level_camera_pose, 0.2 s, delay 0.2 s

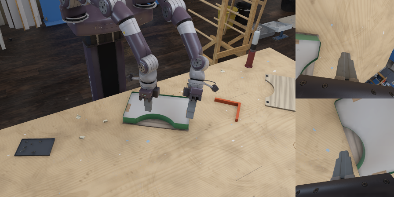R -3 773 911, 0 100 0, 33 0 95, 0. L 174 774 862, -17 84 -52, 0 -52 -85, 0. Base. Camera 899, 0 62 78, 100 1 0
R499693478500600500533500595000 L544693465483584448500448415000 B500500500

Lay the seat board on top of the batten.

R500693478500600499532500595000 L547693463481581444476441423000
